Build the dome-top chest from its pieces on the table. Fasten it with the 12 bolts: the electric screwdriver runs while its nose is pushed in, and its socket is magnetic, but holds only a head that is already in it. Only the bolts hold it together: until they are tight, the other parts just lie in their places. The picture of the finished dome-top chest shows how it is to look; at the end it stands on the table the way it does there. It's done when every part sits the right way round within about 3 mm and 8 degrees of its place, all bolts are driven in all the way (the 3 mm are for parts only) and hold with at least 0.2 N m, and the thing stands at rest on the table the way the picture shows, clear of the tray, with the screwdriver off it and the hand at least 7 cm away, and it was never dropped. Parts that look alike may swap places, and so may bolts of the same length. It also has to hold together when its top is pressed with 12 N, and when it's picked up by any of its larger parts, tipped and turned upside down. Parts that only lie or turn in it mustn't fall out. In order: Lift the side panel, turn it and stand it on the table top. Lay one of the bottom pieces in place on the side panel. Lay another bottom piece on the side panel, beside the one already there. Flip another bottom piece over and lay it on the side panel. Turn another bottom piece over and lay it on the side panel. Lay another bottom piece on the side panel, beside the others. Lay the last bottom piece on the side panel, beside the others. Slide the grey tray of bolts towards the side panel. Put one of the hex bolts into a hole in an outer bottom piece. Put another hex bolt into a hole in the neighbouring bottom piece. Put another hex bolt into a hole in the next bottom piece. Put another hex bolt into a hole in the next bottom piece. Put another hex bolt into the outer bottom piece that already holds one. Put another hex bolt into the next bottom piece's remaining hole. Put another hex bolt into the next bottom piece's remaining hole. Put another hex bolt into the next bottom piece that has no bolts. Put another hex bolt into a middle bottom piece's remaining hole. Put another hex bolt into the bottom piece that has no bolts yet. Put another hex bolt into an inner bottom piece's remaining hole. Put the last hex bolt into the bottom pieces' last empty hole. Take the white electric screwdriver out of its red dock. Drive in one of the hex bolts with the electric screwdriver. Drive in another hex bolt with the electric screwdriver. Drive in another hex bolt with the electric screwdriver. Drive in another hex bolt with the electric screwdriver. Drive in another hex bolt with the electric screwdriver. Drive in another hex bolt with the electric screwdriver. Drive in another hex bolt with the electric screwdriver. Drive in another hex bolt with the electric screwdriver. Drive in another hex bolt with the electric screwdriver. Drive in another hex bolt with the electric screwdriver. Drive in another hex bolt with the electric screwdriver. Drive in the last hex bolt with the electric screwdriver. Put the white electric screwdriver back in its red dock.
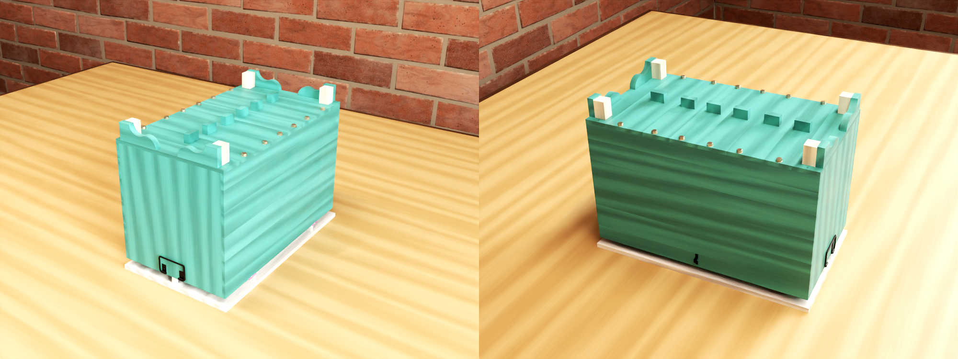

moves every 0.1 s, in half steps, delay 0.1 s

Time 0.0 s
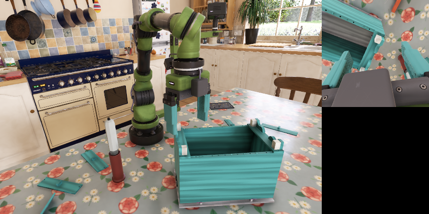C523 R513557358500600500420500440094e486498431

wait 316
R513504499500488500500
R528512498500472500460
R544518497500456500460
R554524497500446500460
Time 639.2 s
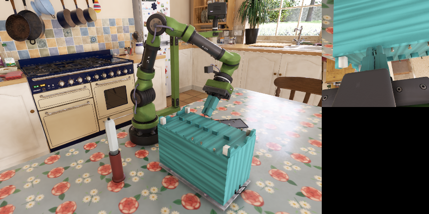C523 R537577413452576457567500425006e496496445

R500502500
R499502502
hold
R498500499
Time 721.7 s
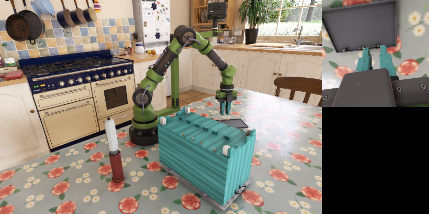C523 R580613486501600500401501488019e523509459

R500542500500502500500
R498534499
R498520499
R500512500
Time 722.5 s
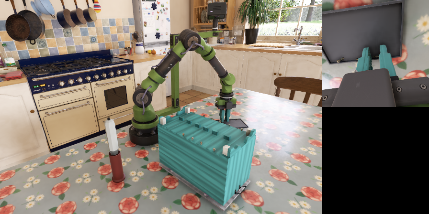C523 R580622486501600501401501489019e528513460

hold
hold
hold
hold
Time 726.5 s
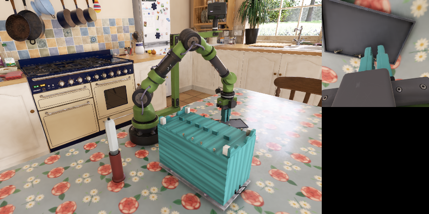C523 R580621484500600500413500450011e528513455

R500508500500490500500
hold
hold
hold
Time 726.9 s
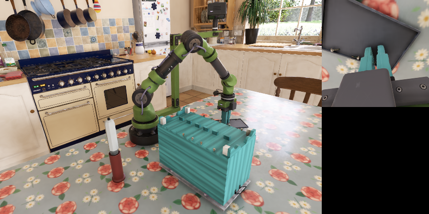C523 R580623483500600500420500440011e529514455

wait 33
R500500500500500500508
hold
hold
hold
hold
hold
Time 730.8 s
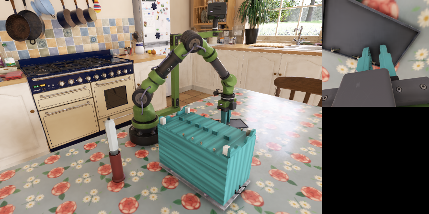C523 R580623483500600500420500441019e529514455

hold
R500484500
R500464500500498500491
R498448499502484494500
R498438496502464487500
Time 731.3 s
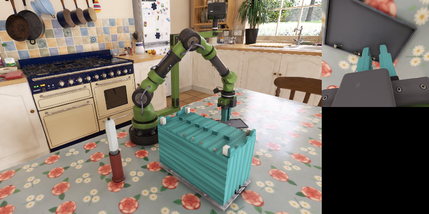C523 R580618483501600501421501439019e527512455

R496442495501450481500
R496454495504444478500
R495466496503440475500
R497474498502440474500e458480472
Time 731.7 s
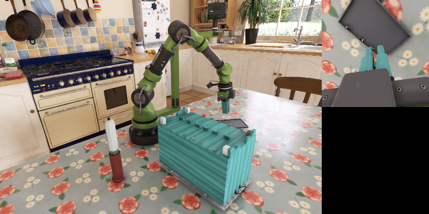C523 R580607482515599506449513415009e517504451

R500480500500440473500
R503486502500442470500
R502494507496444468500
R502498507496444465500
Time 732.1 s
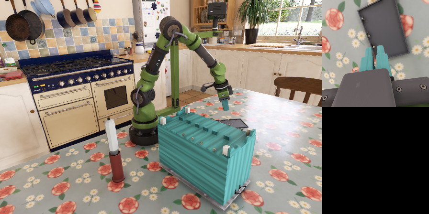C523 R580603483531594516494519402009e508501445

R503502510496444465500
R503508510494448464500
R500518510494450464500
R497530510496454465500
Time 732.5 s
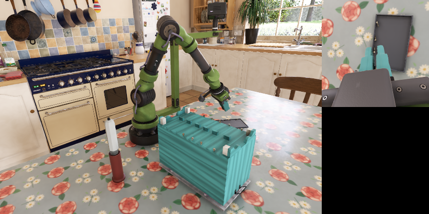C523 R580604484547584528537510408009e505500441

R497536508496464475500
R499540504496476485500
R500530500498488493500
hold
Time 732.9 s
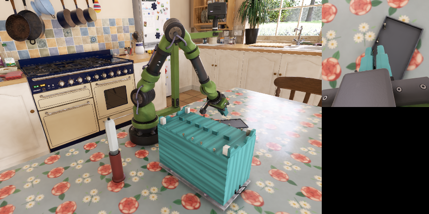C523 R580612486552577538559500419009e511503442

hold
hold
R500500500
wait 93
R502492504494498501500
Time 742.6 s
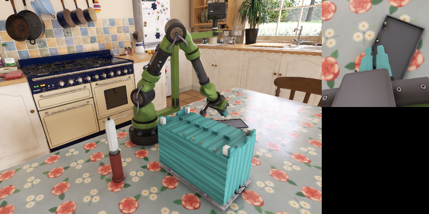C523 R580612486552577538559500420009e512503443

R504482505488492503500
R507482508475484507500
R510488507464478508510
R510490507459472509500
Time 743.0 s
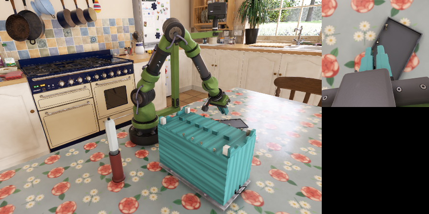C523 R581609487546583531566491425009e511502442

R506490505460466510500
R503488502462464512500
R502486501466462512500
R500486500469460515500
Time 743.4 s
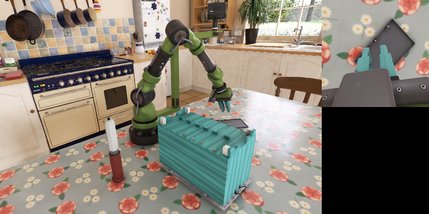C523 R582607488534593515583478449019e514504441

R498488499473458517500
R497490498477456518500
R495494496480454520500
R494506495483454523500
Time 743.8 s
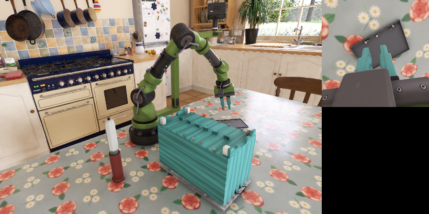C523 R581605487519598506597482481019e519508440

R494520495488456523500
R495532496492466521500
R496538499497478515500
R498528499499488509500
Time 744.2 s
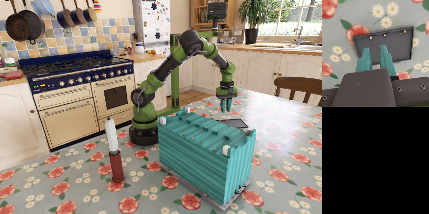C523 R580610487502600500599498512019e528516440

R498512499
R500502500
hold
hold
hold
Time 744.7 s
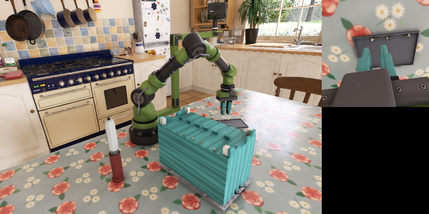C523 R580612487500600500599500514019e530517440

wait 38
R500502500
R500518500
R498536499e516518495
R498542499
R498538499500502500500
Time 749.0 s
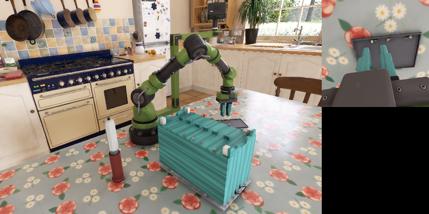C523 R580616486500600500599500514019e531519440

R501526498
R501516498
R500508500
R500506500
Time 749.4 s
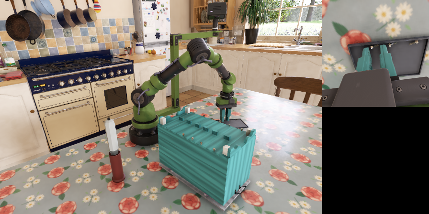C523 R580622486500600500599500513019e534522440

R500504500
R502504501
hold
R500500500
